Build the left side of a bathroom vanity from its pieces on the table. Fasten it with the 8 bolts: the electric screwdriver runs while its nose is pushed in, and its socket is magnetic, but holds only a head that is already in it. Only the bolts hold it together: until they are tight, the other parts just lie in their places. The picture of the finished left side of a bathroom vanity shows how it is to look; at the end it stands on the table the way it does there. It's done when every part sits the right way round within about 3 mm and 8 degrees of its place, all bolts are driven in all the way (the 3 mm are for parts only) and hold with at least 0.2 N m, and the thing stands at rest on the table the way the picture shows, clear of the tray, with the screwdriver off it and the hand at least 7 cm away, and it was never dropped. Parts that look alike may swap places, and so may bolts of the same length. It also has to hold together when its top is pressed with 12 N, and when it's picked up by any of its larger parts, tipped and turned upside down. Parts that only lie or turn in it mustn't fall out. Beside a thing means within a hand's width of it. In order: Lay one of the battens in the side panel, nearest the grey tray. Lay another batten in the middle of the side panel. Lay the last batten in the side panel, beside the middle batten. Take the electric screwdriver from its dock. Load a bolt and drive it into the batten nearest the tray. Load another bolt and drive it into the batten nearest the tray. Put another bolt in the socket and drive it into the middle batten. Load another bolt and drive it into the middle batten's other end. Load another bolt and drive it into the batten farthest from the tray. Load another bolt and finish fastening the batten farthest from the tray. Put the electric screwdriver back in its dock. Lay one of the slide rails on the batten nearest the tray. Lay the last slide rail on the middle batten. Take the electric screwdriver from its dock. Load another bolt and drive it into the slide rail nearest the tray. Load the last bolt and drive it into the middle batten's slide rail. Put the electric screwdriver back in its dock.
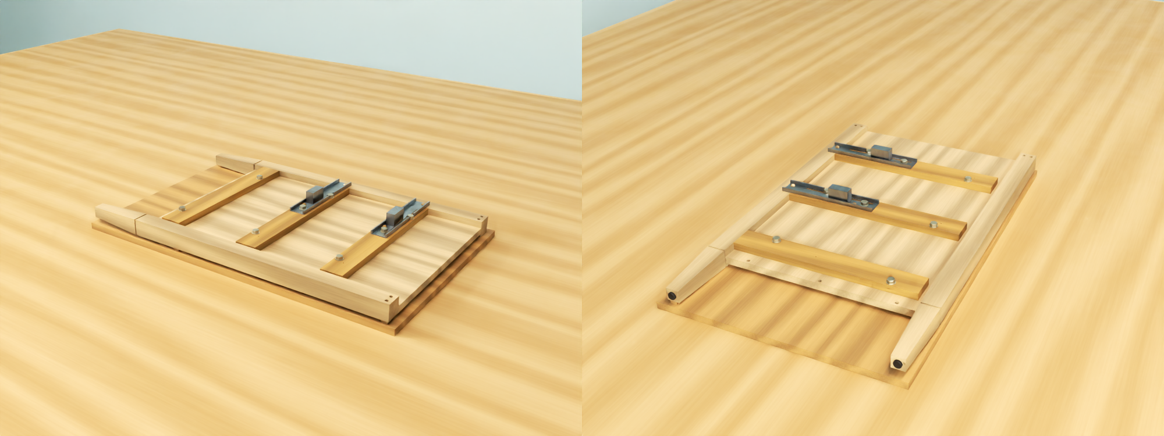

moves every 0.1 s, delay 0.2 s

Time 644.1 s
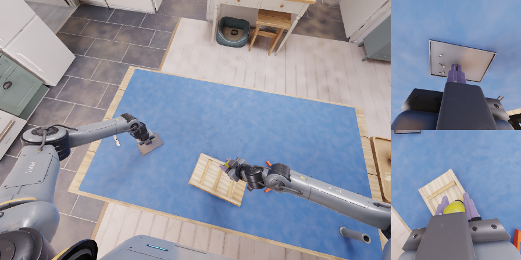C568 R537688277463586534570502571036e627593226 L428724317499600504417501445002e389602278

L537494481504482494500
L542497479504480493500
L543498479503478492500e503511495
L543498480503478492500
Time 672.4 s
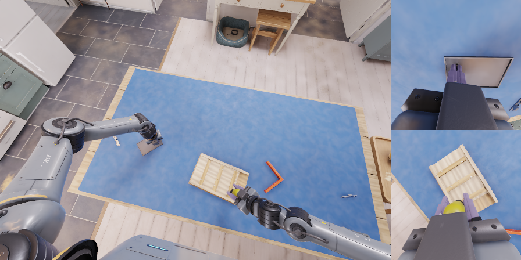C568 R544687246462586535570502572036e635588201 L439727318499600503408500461002e400602284

hold
hold
R500503500
hold
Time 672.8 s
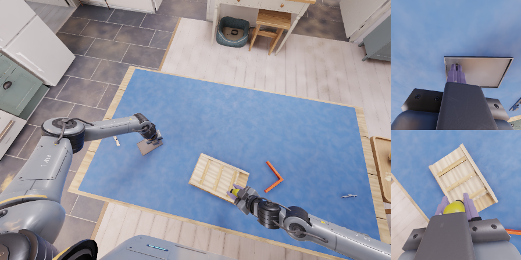C568 R544688246462586534570502572036e635588202 L439727318499600503408500461002e400602284

hold
R501503501
hold
hold
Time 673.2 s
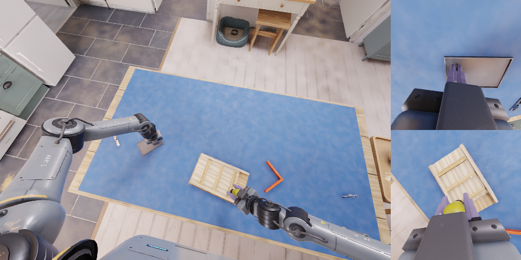C568 R544688246462586535570502572036e635589201 L439727318499600503408500461002e400602284

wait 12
L499496500
L499491500500499500500
L502483499500498499500
L505479495500497498500
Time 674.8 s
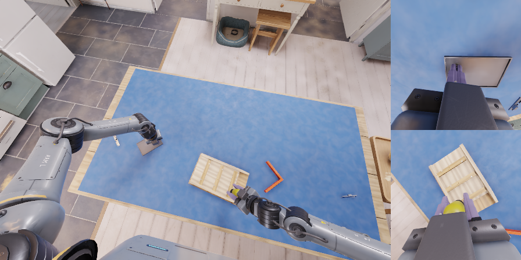C568 R544688246462586535570502572036e635588201 L439726317499600503408500461002e400601285

L515481489501493496500
L526487482501488495500
L534493475500484493500
L538495472500482491500e495507493
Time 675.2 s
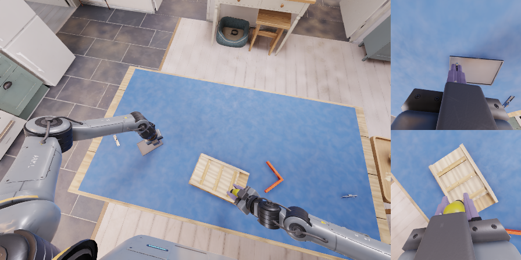C568 R544688246462586534570502572036e635588201 L443718314503600504412505453002e394598284

L538496470500481491500
L539496470499481490500
L540497470499481490500
L539497470498481490500
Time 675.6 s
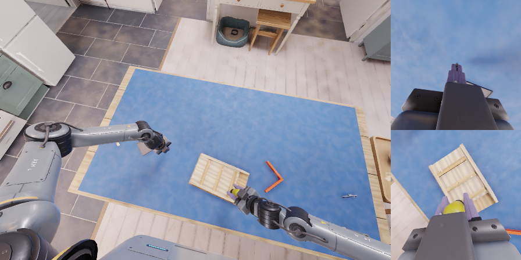C568 R544688246462586535570502572036e635588201 L460716302514599507430515431002e392601281

L540497470497481490500e505515492
L540498471497482490500
L540498471497482490500
L539498470496482490500
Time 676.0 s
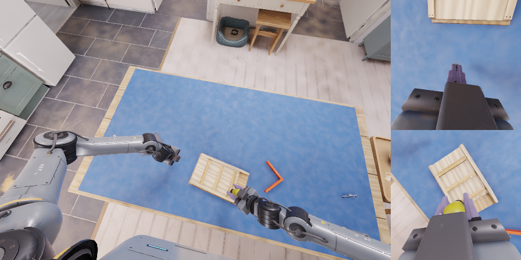C568 R544688246462586534570502572036e635588201 L478714289527596509456521413002e393607276

L540498470495482490500
L541498471495482489500e513520488
L541497471494483489500
L539496471493483489500
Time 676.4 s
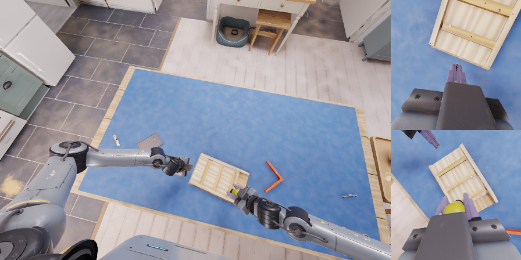C568 R544688246462586535570502572036e635588201 L496713276539591512485519403002e397617271

L539496471493483489500
L538497471493484490500
L534502476494486491500
L527508481495489492500e517515486
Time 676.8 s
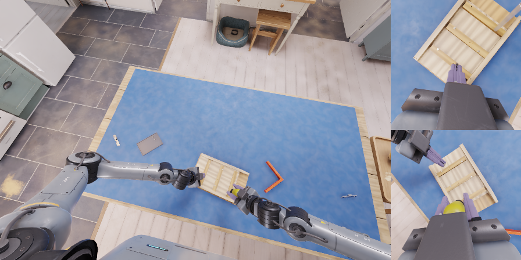C568 R544688246462586535570502572036e635588201 L514712263550586514514509401002e404626264

L515515488497494495500
L505520495499498498500
L500519498
L500514500
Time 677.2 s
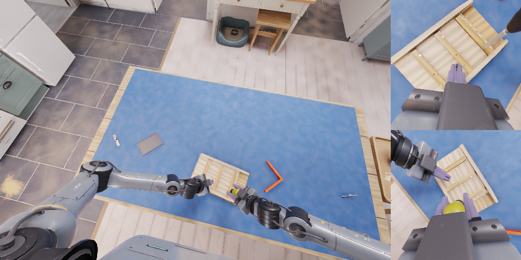C568 R544688246462586535570502572036e635589201 L523717256556582516527500404002e411633257

L500508501
L499505501
L499503500
hold
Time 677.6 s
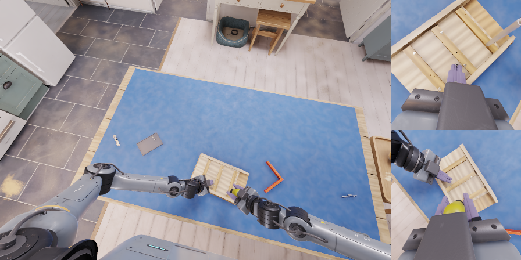C568 R544688246462586534570502572036e635589201 L524722256556581516528500404002e413635255

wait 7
R500502500
R500498500
R500493500
R500491501
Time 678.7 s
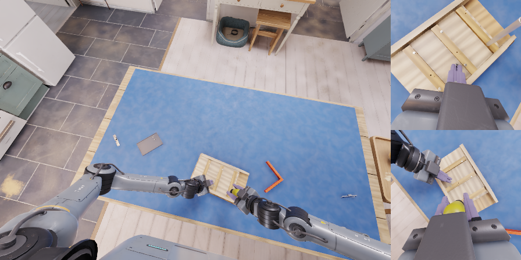C568 R544687246462586535570502572036e635588201 L524723256556581516527500404002e413635255

R500487501
R499482502 L499497500
R496476506 L499493501500499500500
R488475515 L499487505502497497500
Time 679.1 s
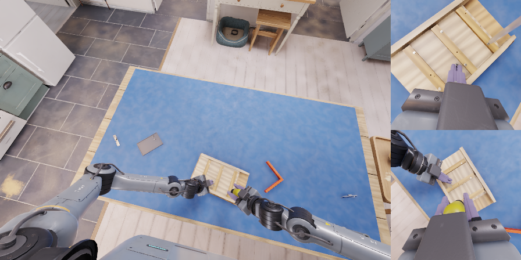C568 R544683246462586535570502571036e636587200 L523722256556581516527500404002e413635255

R481477522e495501532 L498482510504495494500
R475478528 L494482517507492489500
R473478532 L493483525511489485500
R472479532 L491483529513486481500
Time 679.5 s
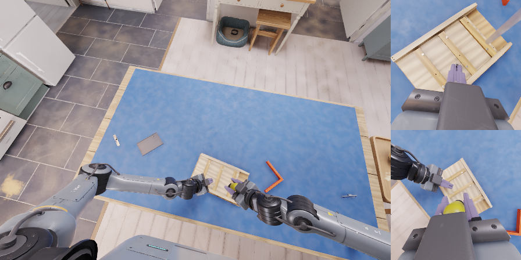C568 R537672253462586535570502571036e635585206 L522716259560577523533502406002e410634255

R473479531 L490482531514485479500e493504484
R474479531 L488482531514486479500
R474480531 L488482531514487478500
R473480529500500501500 L488483530513487478500
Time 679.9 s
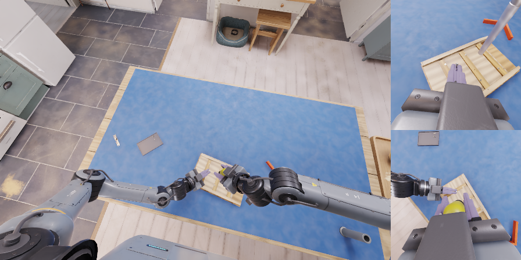C568 R525663268462585535570502572036e628586229 L518708272571551549553507415002e404635250

R473480528e473488539 L487482528512488478500
R475480528 L490481522511491482500
R477481527 L492481517508494487500
R482485521 L496484509504496493500
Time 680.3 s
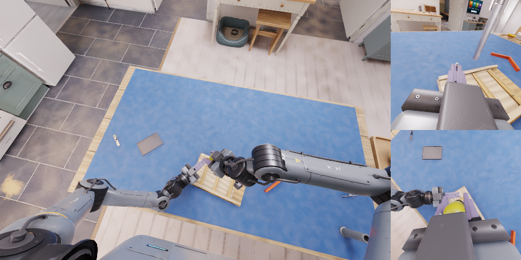C568 R513655281461585535570502572036e616582248 L512700284571517568569502427002e407638242

R488491514 L498489504
R494495507 L500495501500500499500
hold
hold
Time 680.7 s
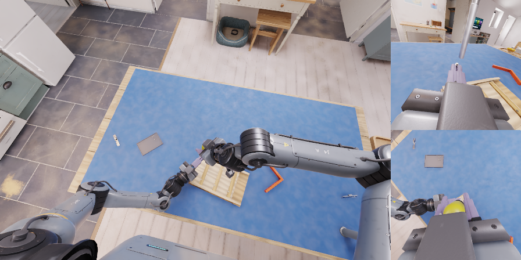C568 R506649289461585535570502572036e608579257 L510694288569507572572500431002e408639239

hold
L500500500
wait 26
L500497499
L500493499
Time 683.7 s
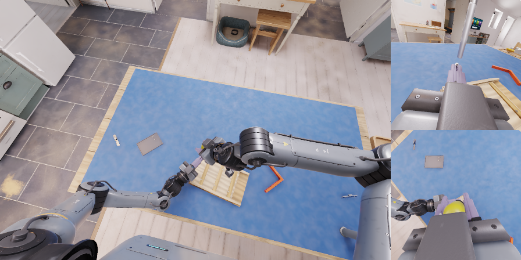C568 R506649289461585536570502572036e607578258 L510694288569506572572500430002e407639240

L500491499
L501491499
L501492499
L500493500e499497504
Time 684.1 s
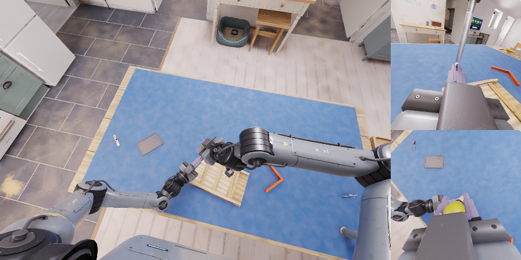C568 R506649289461585536570502572036e607578258 L510691287569506572572500431002e406639240

L500494501
L500493501
L500493501
L500492501
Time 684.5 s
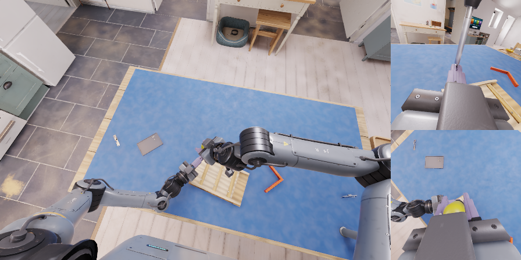C568 R506649289461585536570502571036e607578258 L510689287569507572572500430002e405638241

hold
L501495501
L501497500
hold
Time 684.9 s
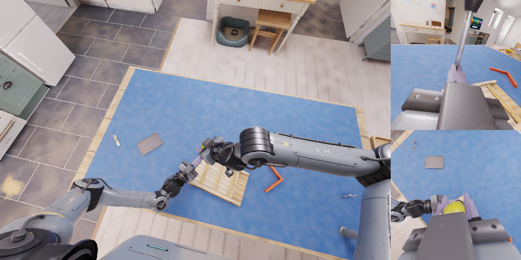C568 R506648289461585536570502572036e607578258 L510687287569508572572500430003e403637242

L500500501
L500503501
L500504500
hold
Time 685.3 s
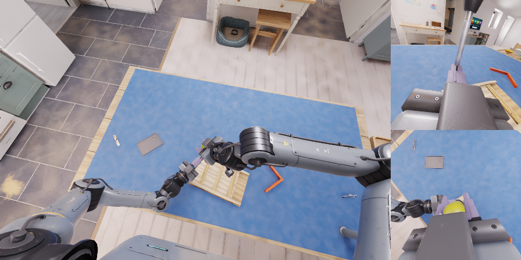C568 R506648289461585536570502572036e607578258 L510688287569507572572500430003e404637242

hold
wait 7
L500499501501500500515
L500499501501500500512
hold
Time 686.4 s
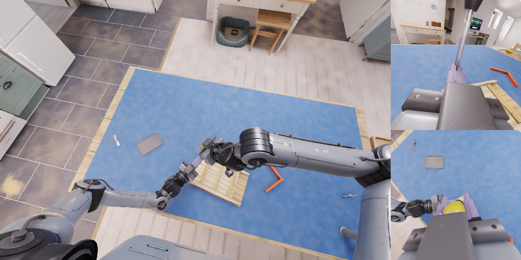C568 R506649289461585536570502572036e607579257 L510689287569507572572500430002e405638241

hold
hold
hold
hold
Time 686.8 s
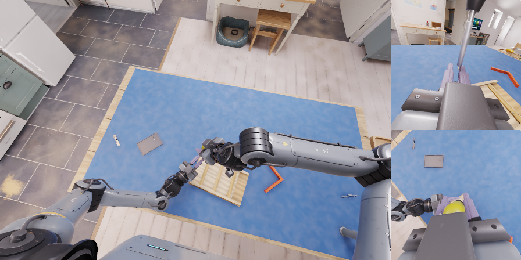C568 R507649289462586535570502571036e607578258 L510689287569506572572501431017e405638241

L498500497
L494500494
L488500487
L481501480
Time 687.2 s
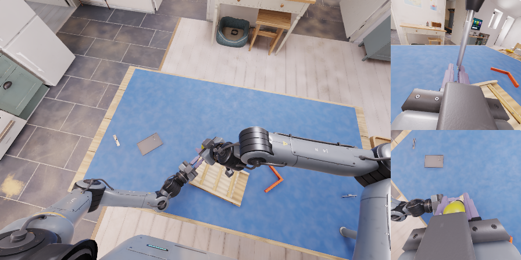C568 R506649289461585535570502572036e607578258 L510689287569506572572500431014e404638241

R504501499 L482503477499500501500
R510504497 L488505477498501504497e489496496
R521509493 L503509480495504508500
R531515489 L520513484493506513505
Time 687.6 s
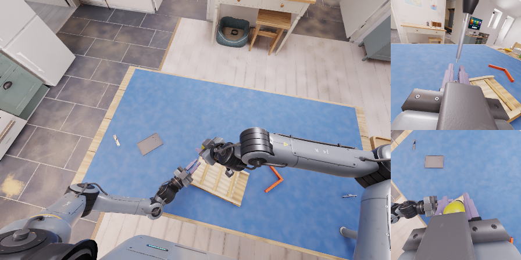C568 R507650289461585535570502571036e608579257 L503689279569507572572500430014e399637237

R538519486 L533516486491508517500
R541520483e533503457 L540519486489510519500
R541520483 L541520487488511519500e520501522
R541519484 L541519487488512519500
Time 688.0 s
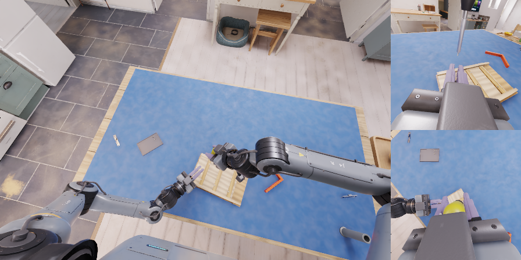C568 R519656284461585536570502571036e619582244 L511694271572527564565506424009e400636240

R541520484 L541518488488513519500
R541521484 L540518488488513519491
R540521485 L538517487488513518500
R539521485 L535515486489512516500
